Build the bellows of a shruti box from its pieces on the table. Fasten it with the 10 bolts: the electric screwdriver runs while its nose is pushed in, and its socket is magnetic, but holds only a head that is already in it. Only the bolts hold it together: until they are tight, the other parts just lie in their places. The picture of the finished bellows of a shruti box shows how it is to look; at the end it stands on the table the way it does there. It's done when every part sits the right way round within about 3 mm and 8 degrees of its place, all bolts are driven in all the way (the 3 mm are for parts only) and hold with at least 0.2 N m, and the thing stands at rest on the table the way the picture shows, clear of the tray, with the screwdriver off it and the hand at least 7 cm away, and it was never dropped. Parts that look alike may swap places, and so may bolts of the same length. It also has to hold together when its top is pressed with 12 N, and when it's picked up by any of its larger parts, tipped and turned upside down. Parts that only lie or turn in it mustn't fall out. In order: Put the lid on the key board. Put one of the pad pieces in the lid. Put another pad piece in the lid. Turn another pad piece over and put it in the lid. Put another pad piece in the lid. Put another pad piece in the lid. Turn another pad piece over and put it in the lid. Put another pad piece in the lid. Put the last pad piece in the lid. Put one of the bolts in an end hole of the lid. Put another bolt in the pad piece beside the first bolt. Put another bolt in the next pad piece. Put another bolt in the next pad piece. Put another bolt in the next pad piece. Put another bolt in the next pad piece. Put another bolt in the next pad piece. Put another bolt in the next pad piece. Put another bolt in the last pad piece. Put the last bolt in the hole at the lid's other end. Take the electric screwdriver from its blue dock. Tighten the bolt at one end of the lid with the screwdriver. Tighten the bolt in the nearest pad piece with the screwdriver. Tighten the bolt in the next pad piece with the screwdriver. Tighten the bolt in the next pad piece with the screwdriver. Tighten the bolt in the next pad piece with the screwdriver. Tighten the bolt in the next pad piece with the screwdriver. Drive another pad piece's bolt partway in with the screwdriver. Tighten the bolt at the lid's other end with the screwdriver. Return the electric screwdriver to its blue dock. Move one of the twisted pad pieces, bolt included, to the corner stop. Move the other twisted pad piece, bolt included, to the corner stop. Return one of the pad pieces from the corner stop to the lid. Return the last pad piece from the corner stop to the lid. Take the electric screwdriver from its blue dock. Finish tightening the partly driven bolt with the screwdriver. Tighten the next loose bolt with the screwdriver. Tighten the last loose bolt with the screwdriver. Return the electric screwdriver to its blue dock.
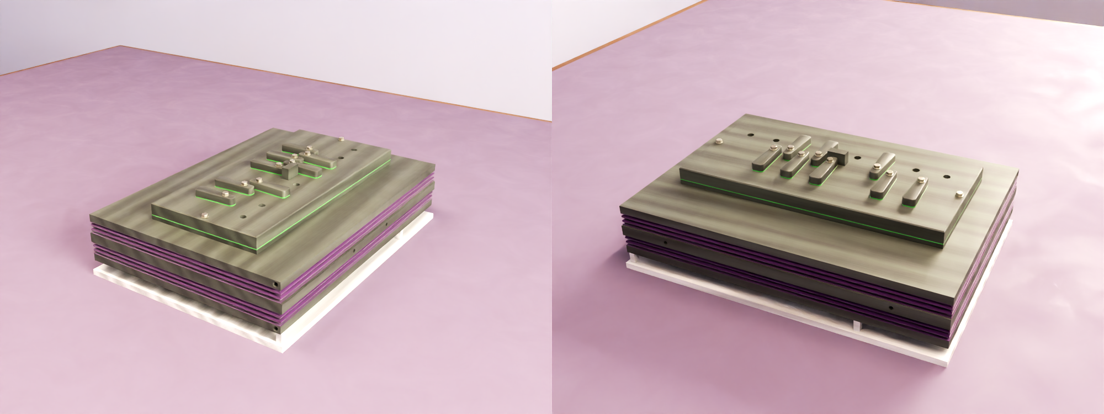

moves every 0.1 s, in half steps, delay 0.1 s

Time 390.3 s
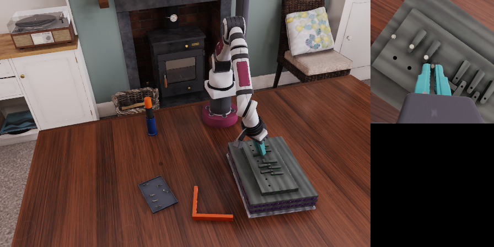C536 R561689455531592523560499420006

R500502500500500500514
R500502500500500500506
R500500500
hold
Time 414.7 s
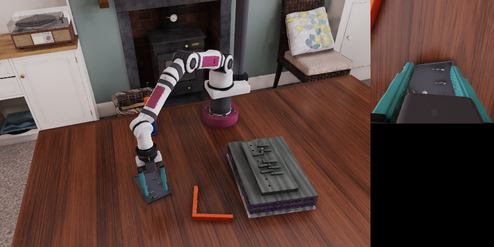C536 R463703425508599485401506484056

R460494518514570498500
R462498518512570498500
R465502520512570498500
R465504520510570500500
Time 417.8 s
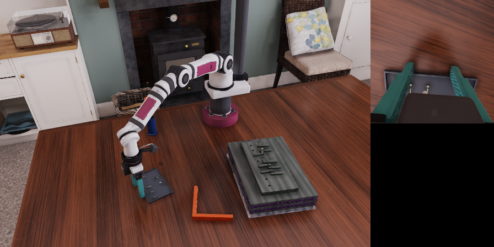C536 R448713436499600499452501588056

R528502514
R528502512
R528502512
R526502514
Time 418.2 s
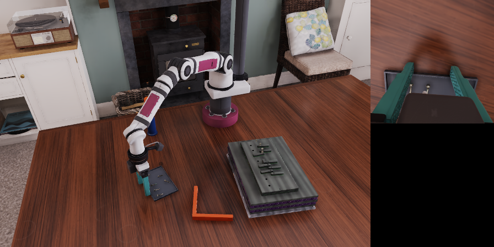C536 R453713438499600499452501588056

R525500514
R525500516
R525500514
R525500514
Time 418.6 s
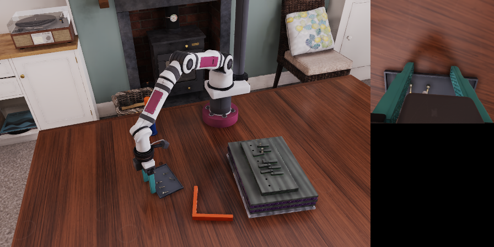C536 R457713441499600499452501588056

R524500512
R524500512
R526500512
R524500512
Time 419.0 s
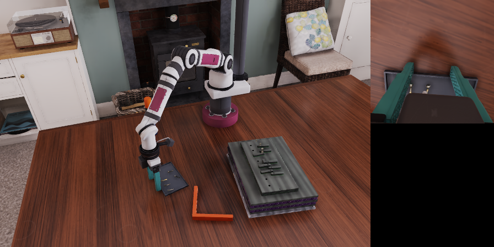C536 R463713444499600499452501588056

R524498512
R524498512
R524500512
R527502516
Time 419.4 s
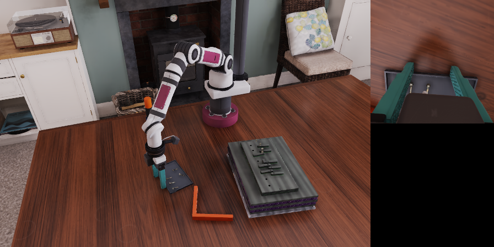C536 R467713446499600499452501588056

R525504516
R525502514
R525502514
R525500514
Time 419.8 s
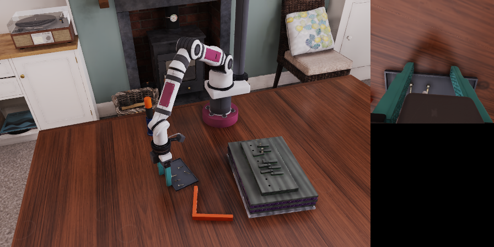C536 R472713449499600499452501588056

R526500514
R526500512
R524500512
R524500512
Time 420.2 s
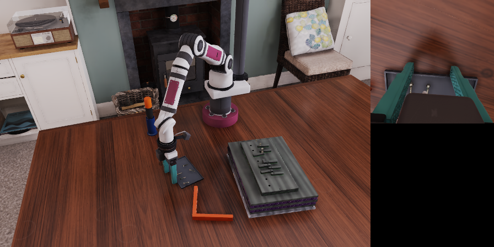C536 R476713451500600499452501588056

R524500512
R522502511
R520502509
R518502509
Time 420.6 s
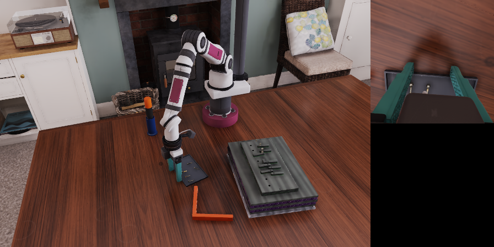C536 R481713453499600499452501588056

R513500508
R509498507
R507496503
R504490501
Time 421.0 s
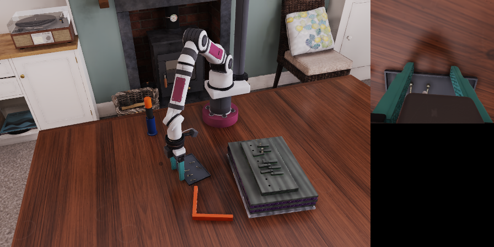C536 R483713454500600499452501588056

R500482500
R498474498
R498472498
R500478500
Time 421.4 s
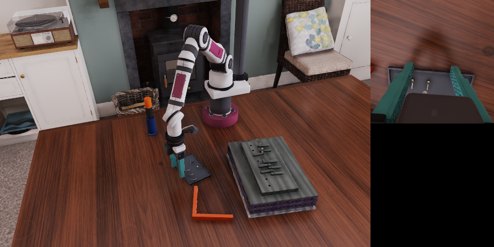C536 R483708454500600499452501588056

R500486500
hold
R500498500
hold
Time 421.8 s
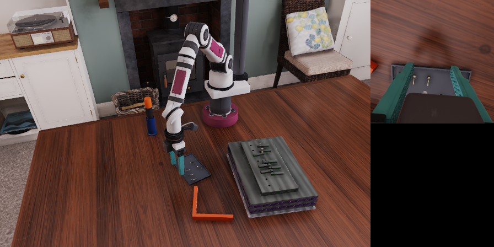C536 R483706454500600500452500588056

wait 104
R500500500500500500503
R502498502502502498500
R505496505505506493493
R511494508507514483500
R520490513510524472484
R529490516514532461500
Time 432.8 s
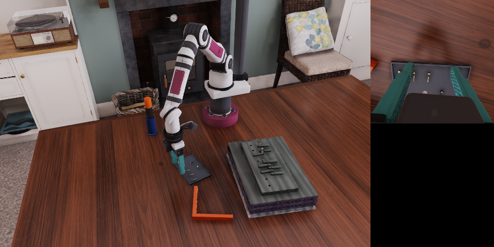C536 R484705456509600503459501591056

R535492517517538451481
R539494518514542445500
R539494516508544444491
R537494515501544441500
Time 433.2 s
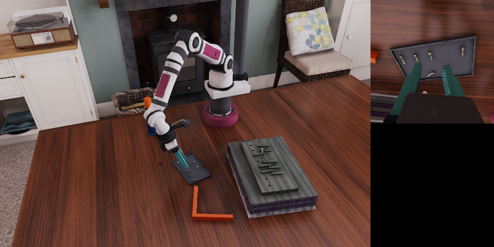C536 R492703460545589505488500599025

R534494513497546442493
R532498509494544446500
R525504506491540453500
R519508503493530465500
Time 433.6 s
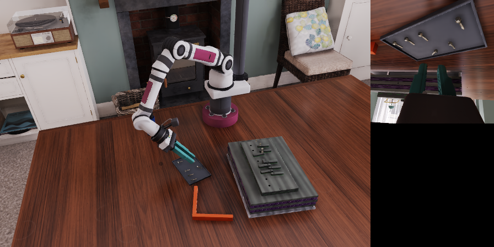C536 R499703462576563483521501598015

R512510502494522477500
R506512501496512486500
R502512500497504494503
R500508500
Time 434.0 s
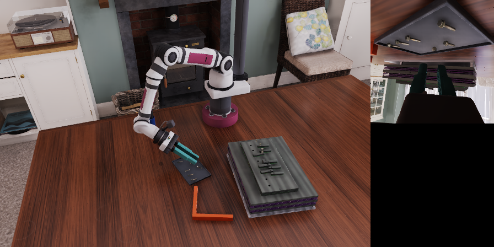C536 R502705462581549469535501594015

hold
R500502500500500502495
hold
hold
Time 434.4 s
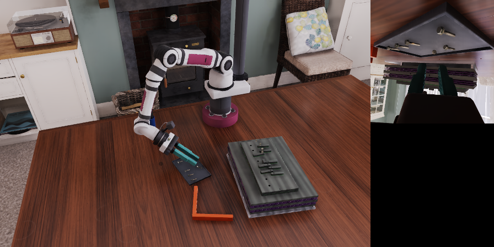C536 R501706462581550469535501594013

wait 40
R500502500
R502506500500502500500
R506512499500504500500
R506516499500504500500
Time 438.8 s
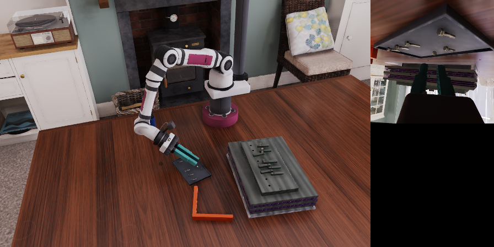C536 R502707462581550468536501593013

R504518499500504500500
R504516497
R504514497
R502510500
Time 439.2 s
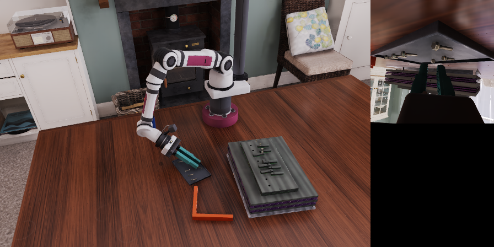C536 R503711462580550467538501593013

R500506500
R500504500
hold
R500502500500500500486
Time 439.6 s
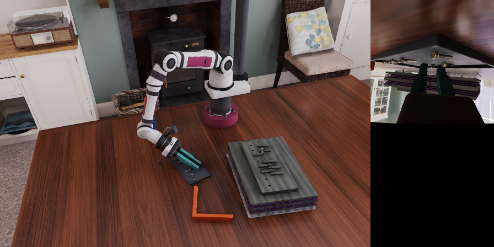C536 R503712462580550467538501592013

hold
hold
hold
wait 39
R500498500
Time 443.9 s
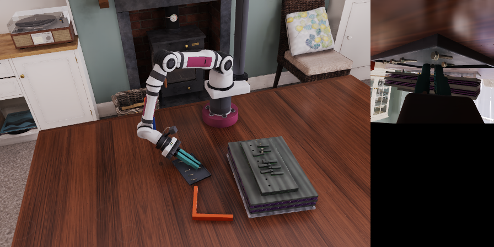C536 R503712462580549466538501593006

R500492500
R504480499504496501500
R512468496509490505500
R523454494513480508500
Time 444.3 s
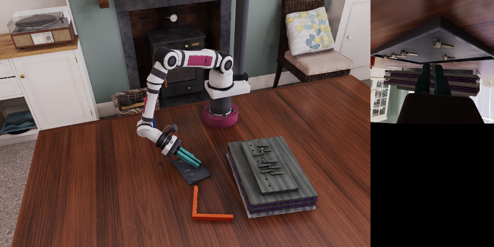C536 R505706461580554473533498594006

R536442494518470513500
R545438493523462519500
R553436490528456526500
R557438489527454532500
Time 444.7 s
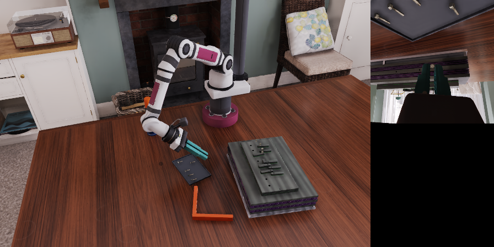C536 R515693460572569507506484598006

R559440489524454539500
R559446487519456542500
R560454483511456547500
R564460480504458550500
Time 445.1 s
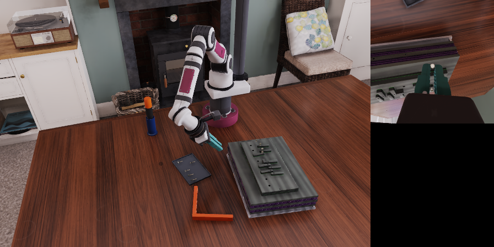C536 R526683457543584533485471594006

R568466481494460550500
R570476479485460549500
R569486477477460546500
R571496475468462541500
